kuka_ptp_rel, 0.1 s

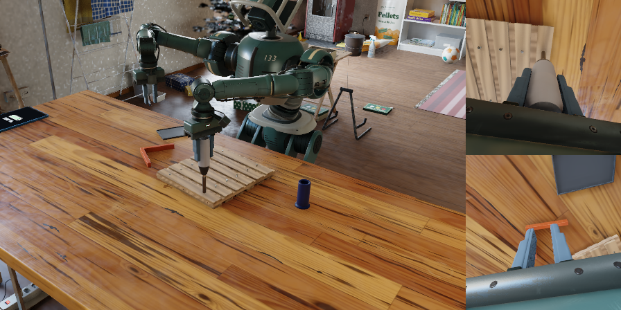R joints 116 69 -105 117 -77 94 -14, 385 -301 944, 0 1 -100, -88 47 1, 23. L joints 103 18 -102 61 -76 89 -63, 582 124 923, 0 1 -100, 97 -25 0, 37. Torso joints 295. Base. Camera 1589 964 1592, -72 -52 -45, -59 80 2

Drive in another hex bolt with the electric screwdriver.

L: GRIP(0.3)
